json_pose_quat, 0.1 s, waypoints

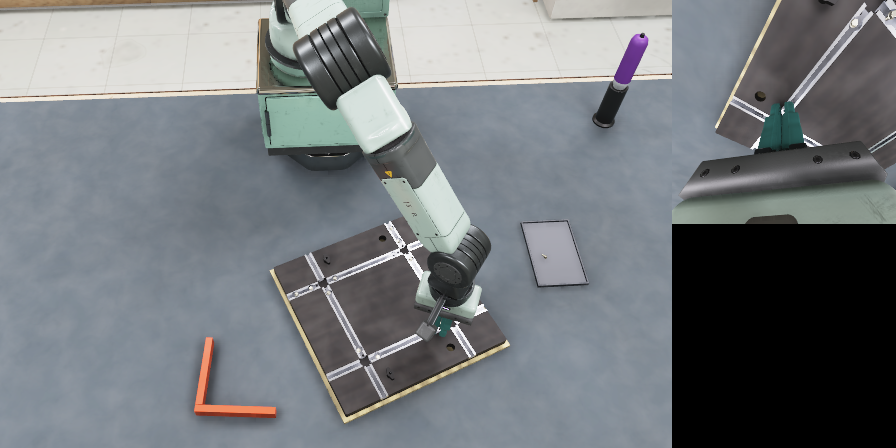R 487 175 44, 0 0 -100, -38 -93 0, 5. Camera 1001 -31 1071, -58 3 -81, 5 100 0
{"arm": {"position": [0.487, 0.175, 0.044], "rotation": [0.002, -0.981, 0.193, 0.002], "gripper": 0.005}}

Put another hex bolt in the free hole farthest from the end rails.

{"arm": {"rotation": [-0.001, -0.981, 0.194, -0.005], "gripper": 0.007}}
